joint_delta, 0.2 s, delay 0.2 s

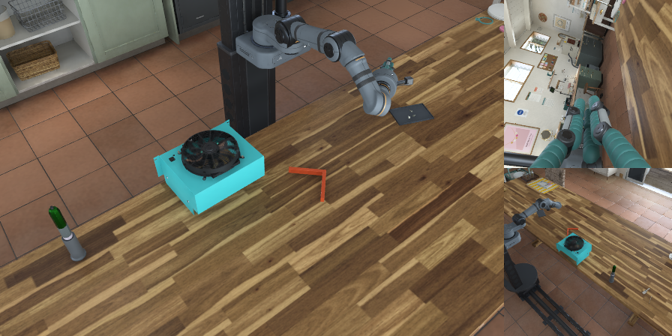R joints 5 1 68 58 -6 155 8, 545 185 214, -53 84 -11, 76 42 -50, 9. Torso joints 662. Base. Camera 1417 -1087 1205, -56 40 -72, 61 79 -4

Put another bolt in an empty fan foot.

R504496500497496505498497 B500461499
